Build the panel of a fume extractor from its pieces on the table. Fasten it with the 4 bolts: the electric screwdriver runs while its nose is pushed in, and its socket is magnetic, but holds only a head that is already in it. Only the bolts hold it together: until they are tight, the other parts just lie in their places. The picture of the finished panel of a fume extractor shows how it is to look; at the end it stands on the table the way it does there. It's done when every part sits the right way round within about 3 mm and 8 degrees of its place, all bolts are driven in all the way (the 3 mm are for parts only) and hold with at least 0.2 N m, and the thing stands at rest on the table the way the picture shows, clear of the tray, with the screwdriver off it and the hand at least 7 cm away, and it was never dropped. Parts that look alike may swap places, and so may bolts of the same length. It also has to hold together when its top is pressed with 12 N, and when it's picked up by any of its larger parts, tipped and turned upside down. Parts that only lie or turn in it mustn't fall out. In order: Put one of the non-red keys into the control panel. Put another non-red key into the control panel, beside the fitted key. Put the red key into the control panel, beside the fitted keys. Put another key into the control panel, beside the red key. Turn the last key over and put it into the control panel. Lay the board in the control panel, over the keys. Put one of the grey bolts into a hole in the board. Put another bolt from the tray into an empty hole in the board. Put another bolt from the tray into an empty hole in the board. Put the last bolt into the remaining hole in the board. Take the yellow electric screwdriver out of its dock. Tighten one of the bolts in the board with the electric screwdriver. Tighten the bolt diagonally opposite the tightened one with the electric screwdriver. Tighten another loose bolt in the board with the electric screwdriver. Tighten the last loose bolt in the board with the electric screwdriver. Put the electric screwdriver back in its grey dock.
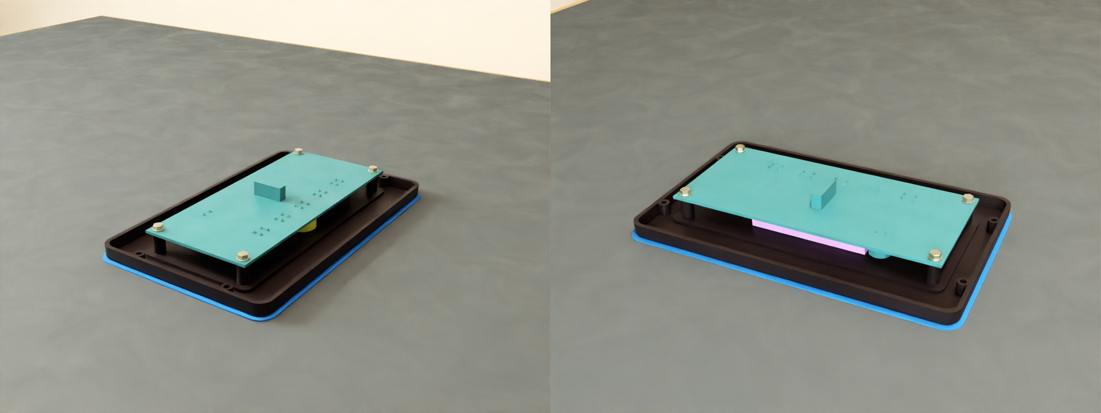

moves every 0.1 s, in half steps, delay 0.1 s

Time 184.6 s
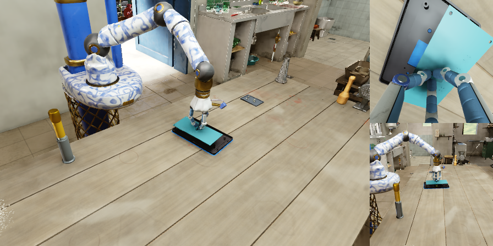C535 R518651466499600500433500425004t500492646i510506646m491506647e475549524

R522504526499500504500
R524506529499500504500
R521512524497500503500
R514516518
R507520512
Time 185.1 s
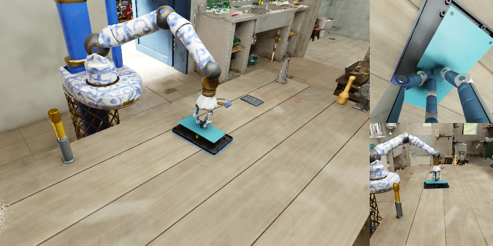C535 R524654473495600498434495425004t500492646i510506646m491506647e477553528

R500522506m514494492e507520506
R500518502
R500512498
R500508498m513494492
R500506498
